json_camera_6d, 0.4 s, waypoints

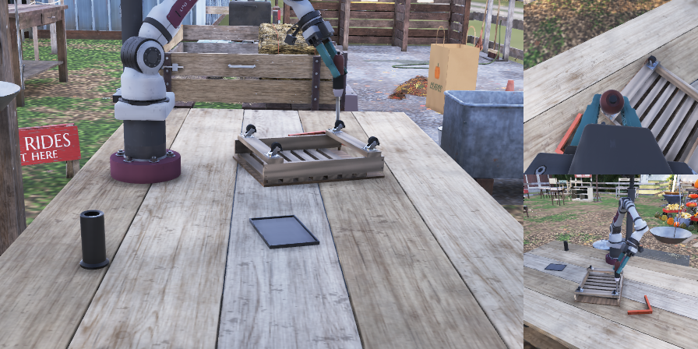R 208 -276 1835, 48 87 -7, -58 26 -77, 29. Camera 475, 2 -96 -28
{"arm": {"position": [0.208, -0.276, 1.835], "rotation": [0.655, -0.411, -0.635, -0.581, 0.263, -0.770], "gripper": 0.029}}

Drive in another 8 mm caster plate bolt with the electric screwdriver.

{"arm": {"position": [0.203, -0.282, 1.809], "rotation": [0.611, -0.386, -0.691, -0.674, 0.204, -0.710], "gripper": 0.000}}
